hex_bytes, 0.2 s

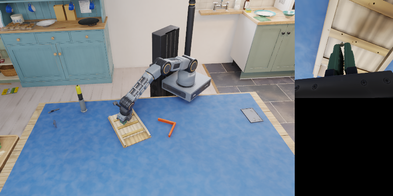R -187 1007 1051, -22 96 15, 55 -1 84, 6. Base. Camera 1085, -2 61 79, 100 3 0

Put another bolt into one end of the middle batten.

8037F980F800800800FF7800800800
